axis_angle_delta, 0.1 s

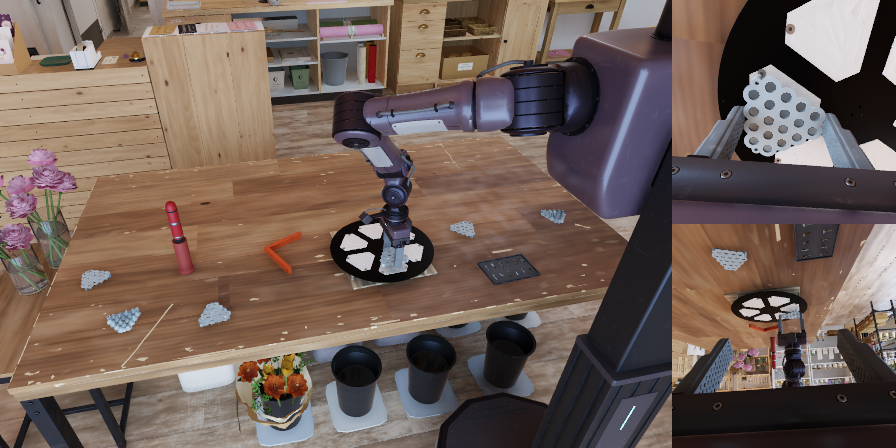R 400 -174 1041, 0 76 -64, -100 -1 0, 100. L 385 324 825, 0 0 -100, 100 5 0, 74. Base. Camera -579 678 1644, 80 -16 -58, -20 -98 -1

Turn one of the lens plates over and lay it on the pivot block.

right position: 0.0 0.0 0.1; rotation: 0.79 0.43 -0.45 0.1
left position: -0.1 0.0 -0.4; rotation: 0.78 0.07 -0.62 0.3; gripper: 6.4
base: 0.0 0.0 0.0
